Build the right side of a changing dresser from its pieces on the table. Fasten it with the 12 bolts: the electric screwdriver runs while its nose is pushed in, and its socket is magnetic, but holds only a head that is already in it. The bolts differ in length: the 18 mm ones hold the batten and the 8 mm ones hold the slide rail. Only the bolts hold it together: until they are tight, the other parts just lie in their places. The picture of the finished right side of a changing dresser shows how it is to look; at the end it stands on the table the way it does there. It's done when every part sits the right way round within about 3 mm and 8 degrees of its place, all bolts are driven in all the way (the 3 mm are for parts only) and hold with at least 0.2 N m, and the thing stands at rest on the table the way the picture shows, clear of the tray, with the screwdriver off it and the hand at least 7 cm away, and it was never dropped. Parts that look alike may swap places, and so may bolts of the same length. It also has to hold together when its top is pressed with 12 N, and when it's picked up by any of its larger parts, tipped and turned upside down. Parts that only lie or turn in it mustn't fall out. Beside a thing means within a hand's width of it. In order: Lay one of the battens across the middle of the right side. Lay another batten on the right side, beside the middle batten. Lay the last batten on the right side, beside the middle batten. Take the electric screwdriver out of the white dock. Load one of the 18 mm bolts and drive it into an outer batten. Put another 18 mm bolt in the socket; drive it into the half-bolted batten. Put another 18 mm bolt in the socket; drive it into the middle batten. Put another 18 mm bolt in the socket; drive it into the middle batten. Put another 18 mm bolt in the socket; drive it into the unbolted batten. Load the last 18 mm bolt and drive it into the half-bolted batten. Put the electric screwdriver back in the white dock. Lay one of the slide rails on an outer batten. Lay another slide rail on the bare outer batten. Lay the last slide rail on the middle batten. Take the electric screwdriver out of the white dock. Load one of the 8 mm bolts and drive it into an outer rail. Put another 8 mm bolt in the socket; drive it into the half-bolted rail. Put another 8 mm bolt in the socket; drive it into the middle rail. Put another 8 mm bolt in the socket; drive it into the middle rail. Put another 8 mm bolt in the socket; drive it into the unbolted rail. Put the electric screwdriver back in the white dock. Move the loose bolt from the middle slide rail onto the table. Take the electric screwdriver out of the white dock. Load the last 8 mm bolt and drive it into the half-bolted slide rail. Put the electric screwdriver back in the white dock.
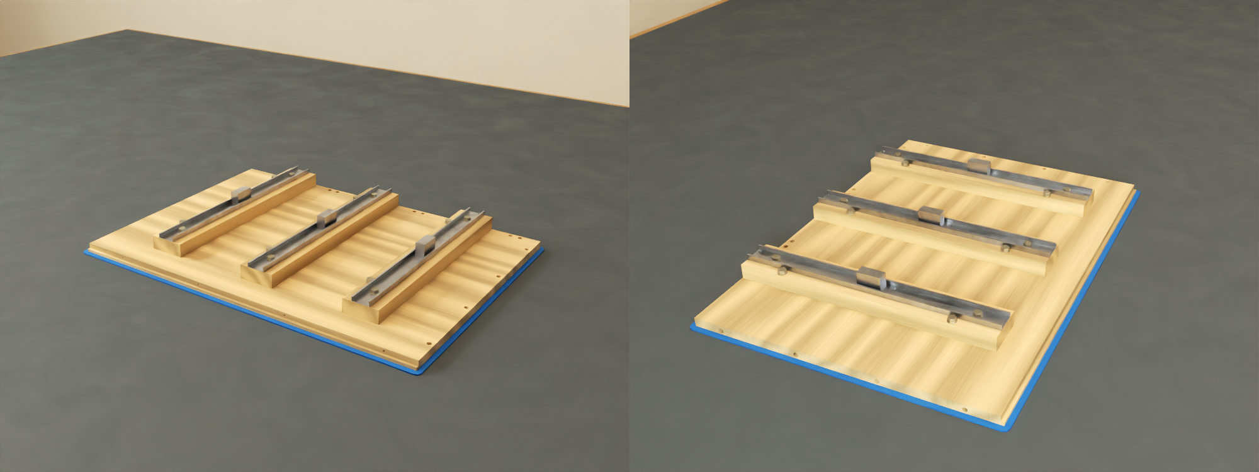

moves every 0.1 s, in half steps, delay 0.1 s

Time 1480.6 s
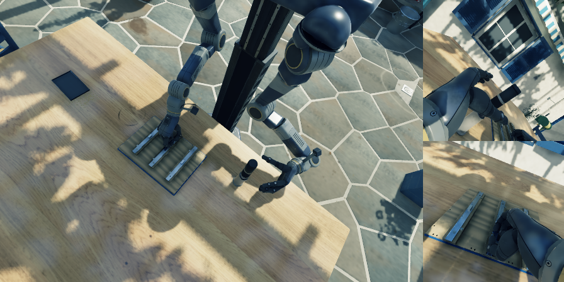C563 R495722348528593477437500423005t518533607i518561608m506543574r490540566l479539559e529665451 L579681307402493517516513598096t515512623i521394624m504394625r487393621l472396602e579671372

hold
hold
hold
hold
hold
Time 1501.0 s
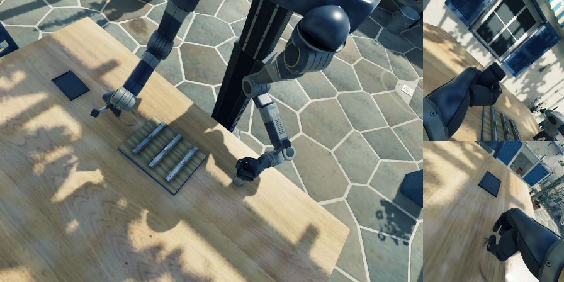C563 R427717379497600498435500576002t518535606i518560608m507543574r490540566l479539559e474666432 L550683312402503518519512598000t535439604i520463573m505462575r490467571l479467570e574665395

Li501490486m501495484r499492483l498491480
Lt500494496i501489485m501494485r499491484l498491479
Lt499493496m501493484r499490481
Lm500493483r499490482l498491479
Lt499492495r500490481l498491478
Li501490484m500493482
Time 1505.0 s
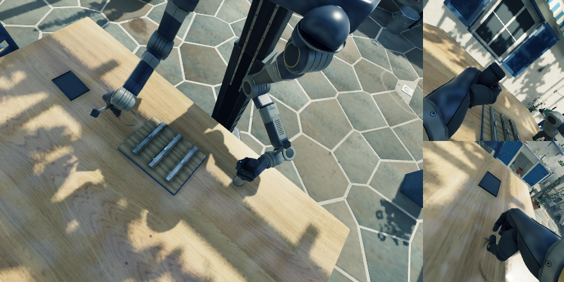C563 R427717379497600498435500576002t518535606i518560608m507543574r490540566l479539559e474666432 L550682312402502519519512597000t535436603i519465572m505464572r491470568l479470567e574666394

Lt498488493i500490482
hold
hold
Lt497488492i501490482
Ll499492477
hold
Lt498488491
Ll498492478
hold
hold
Ll499492478
hold
hold
Lt498489493
hold
hold
hold
Lt497489493
hold
hold
hold
hold
hold
Li502490482l499491477
Lt498489493
hold
hold
hold
Li501490482
hold
Lt498489493
hold
hold
hold
hold
hold
hold
Lt498489493
hold
hold
hold
Lr500488479l499492477
hold
hold
Lt499489493i501490483
hold
hold
hold
hold
hold
Lr499489479
Lt498489492
hold
Ll498492478
hold
hold
Lt498490494
Ll499491478
hold
hold
hold
hold
hold
hold
Lt497490494
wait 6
Lt498490493
R504492499500494500500 L511498500
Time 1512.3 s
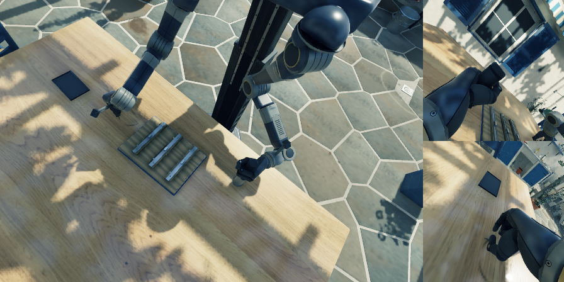C563 R427717379497600498435500576002t518535606i518560608m507543574r490540566l479539559e474666432 L550682312402502519519512597000t535436603i520465572m505465572r491470568l480470567e574666394

R507484495500486500500 L508492499
R512476493500472500500 L504482501
R517470489502458499500 L501468504
R517468488502446499500e521506529 L498454505t498490494
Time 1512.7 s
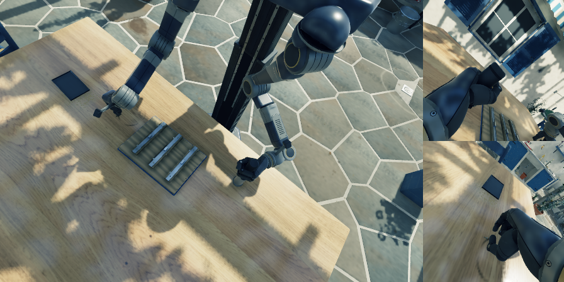C563 R428714378498600498427500568002t518535606i518560608m507543574r490540566l479539559e476667434 L550681312402502519519511598000t536436602i520465572m505465572r491470568l479470567e574665395

R519472487502440499500 L495440504
R520476484502438499500 L492428503
R522480484502438499500e546508526 L492420503
R524482483501440497500 L490424508497504499500
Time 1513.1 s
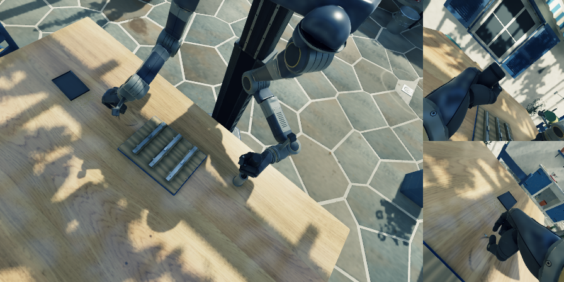C563 R432708375499600499407500536002t518535606i518560608m507543574r490540566l479539559e483669441 L549671313402503518518511598000t536436603i520465572m505465572r491470568l479470567e573664399

R523484481499440498500e542506523 L486434516493508498500
R522486479499438496500 L478456527485518499500
R524488479498438494500 L470484541478530499500
R525490480495440493500 L461512552472540499500
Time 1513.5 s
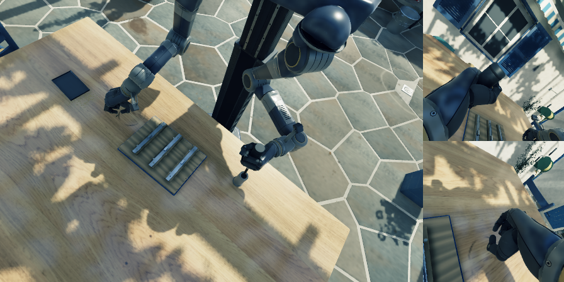C563 R437704370502600500401502483002t518535606i518560608m507543574r490540566l479539559e491670446 L545655316403505525525517595000t536436603i520465571m505465572r491470568l479470567e573663400

R527492482495440493500 L455534559466546500500
R527494480497438492500 L453546564463550498500t499490494r499488479
R526494478497438492500 L451550564463550498500
R526496478495440493500e435466526 L453554564463548498500
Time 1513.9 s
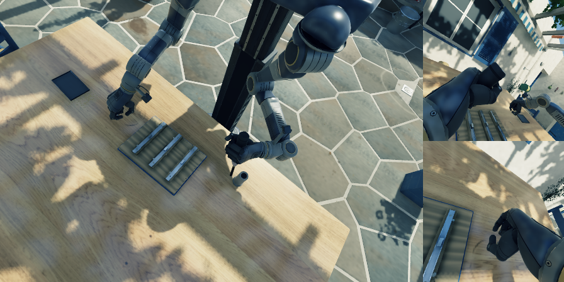C563 R443702365507600500420505440002t518535606i518560608m507543574r490540566l479539559e481665456 L535662330417514554555537575000t536436603i520465571m505465572r491470568l479470567e579665396

R526500478495440493500 L453556564465548498500l498491478
R524502479497438492500 L454556566465548498500
R523504477497438491500 L454556566463546498500
R525506476497438491500 L453554564463546498500r499488480
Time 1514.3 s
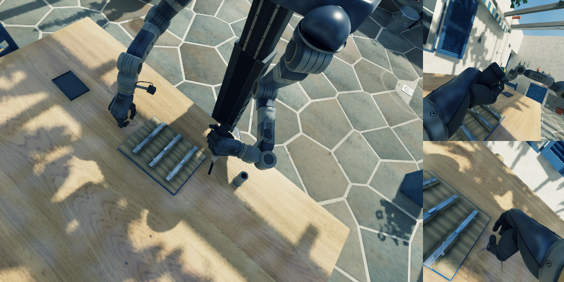C563 R449702359511599502457507410002t518535606i518560608m507543574r490540566l479539559e467657459 L525675345441531575576553538000t536436603i520465571m505465572r491470567l479471567e584668390

R526506478495438493500 L455550563463548498500l499491478
R526508478495438493500 L460542559466544500500t498490493
R524510479495438493500 L464536553468540499500
R523514481495438493500 L473524542474530499500i501489484
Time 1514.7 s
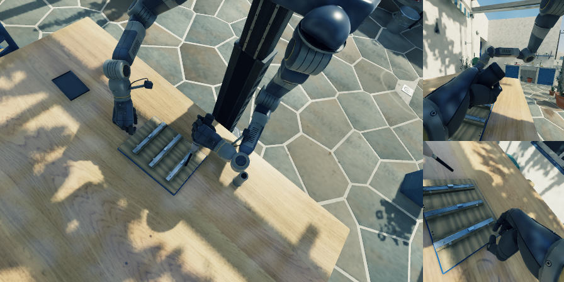C563 R455704355515599507504506400002t518535606i518560608m507543574r490540566l479539559e454650454 L516688359470551580582557494000t536436603i520465571m505465572r491470567l479471567e587670381

R523518481497440492500 L482514528483516500500
R521520482497442492500 L492506513492506501500
R520524484495444493500
R517522488496458495500
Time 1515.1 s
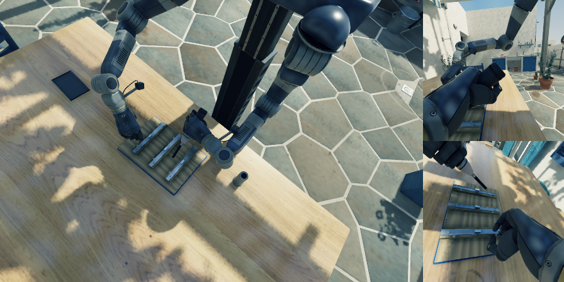C563 R459709350517598512548503412002t518535606i518560608m507543574r490540566l479539559e447647441 L511692366483561577579555474000t536436602i519465571m505465572r491470567l479471566e588671376

R512516491497472499500 L502496499t497490494r499488481
R508510497500486500500
R504504501500496500500 L503498501496500499500
R501500502
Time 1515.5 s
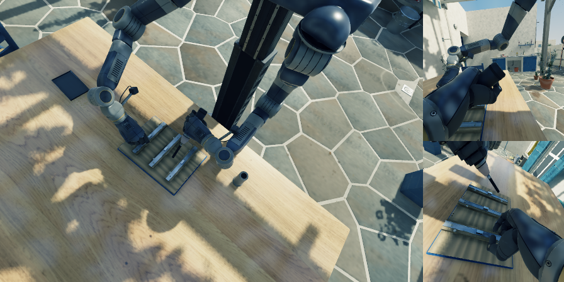C563 R462713348516598514567500426002t518535606i518560608m507543574r490540566l479539559e447646432 L511692366482561577579555475000t536436603i519465571m505465572r491470567l479471566e588671376

hold
Lt498490494
B500498500
R503498501 B500490500
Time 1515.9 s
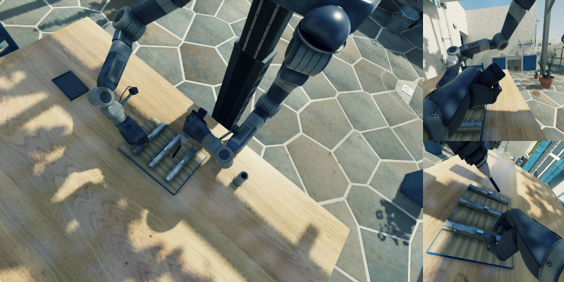C563 R462713348516598514568500426002t518535606i518560608m507543574r490540566l479539559e447647432 L511692366483562577579555474000t535436603i519465571m505465572r491470567l479471566e588671376

B500478500
B500464501
L492496507 B500453501
Lr499488482l500490478 B500447500
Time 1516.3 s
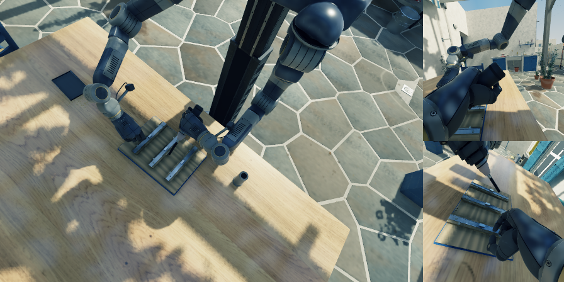C563 R456713353515598515568501426002t518535606i518560608m507543574r490540566l479539559e440647437 L505692371482562577579555474000t536436603i519465571m505465572r491470567l479471566e581671382

B500445500
B500447501
L506498498 B500453501
Ll499491478 B500463500
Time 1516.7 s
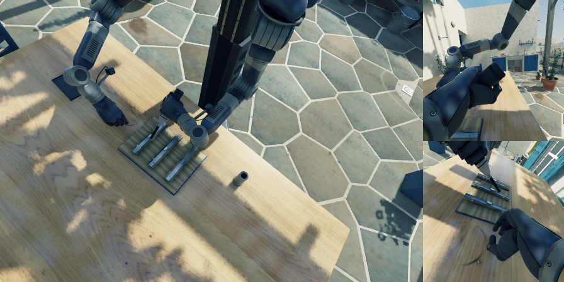C563 R436713370516598514568500426002t518535606i518560608m507543574r490540566l479539559e421647452 L485692387482562576580555474000t536436603i519465571m505465572r491470567l480471566e563671397

B500475500
B500489500
hold
Lt499490493
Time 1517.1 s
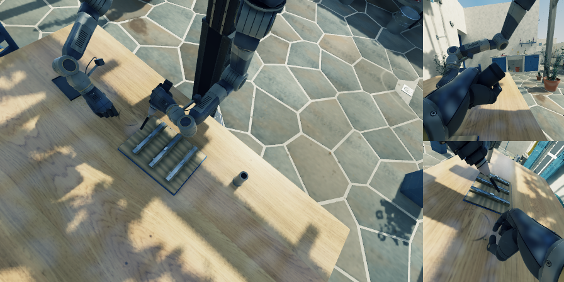C563 R427713377516598514568499426002t518535606i518560608m507543574r490540566l479539559e412647460 L476692395483562576580554474000t536436603i519465571m505465572r491470567l479471566e553671405

hold
hold
hold
hold
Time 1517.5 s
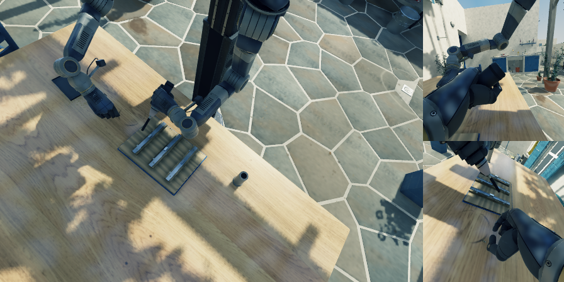C563 R428713376515598515568500427002t518535606i518560608m507543574r490540566l479539559e412647460 L478692394482562577580555474000t536436603i519465571m505465572r491470567l479471566e554671404

Lt498490494
hold
hold
hold
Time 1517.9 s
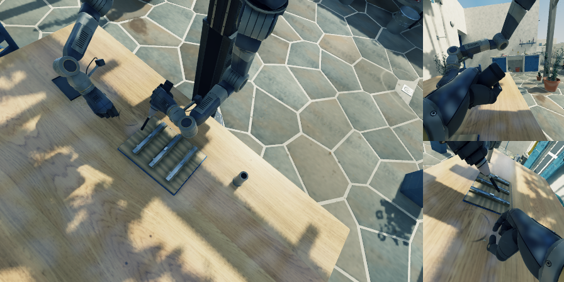C563 R428713377516598514568500426002t518535606i518560608m507543574r490540566l479539559e412647460 L477692394482562576580555474000t536436603i519465571m505465572r491470567l479471566e554671405

Ll499491478
hold
Lr499487483
hold
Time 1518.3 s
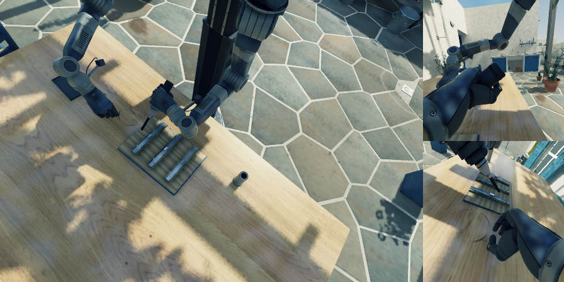C563 R428713377516598514568500426002t518535606i518560608m507543574r490540566l479539559e412647460 L477692394482562576580555474000t536436603i519465571m505465572r491470567l479471566e554671405

Li502489485
hold
hold
Lt497490494
hold
hold
hold
hold
hold
hold
Lt498490493
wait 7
Lr499488482
hold
hold
Li501489484
hold
hold
R501510502500496500500
R501526504500490500500
R501540504500488500500
R499548504500486500500
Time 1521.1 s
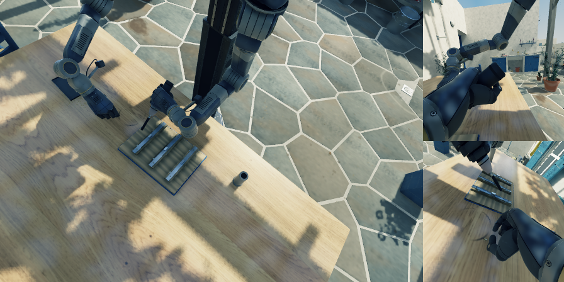C563 R428716377515598515570500429002t518535606i518560608m507543574r490540566l479539559e413647458 L477692394482562576580555474000t536436602i519465571m505465572r491470568l479471566e554671405

R499544503498490501500
R501532502
R503522501
R503514501
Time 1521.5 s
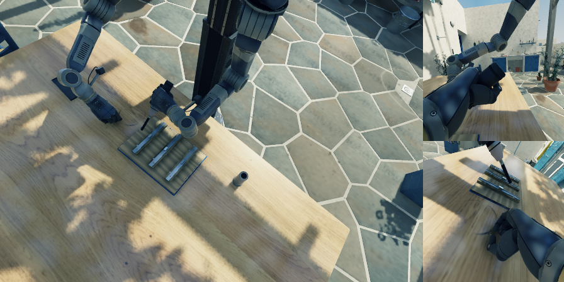C563 R427725377514598516575500434002t518535606i518560608m507543574r490540566l479539559e415649453 L477692394482562576580555474000t536436602i519465571m505465572r491470568l479471566e554671405

R503510501
R502508499
hold
R501506502
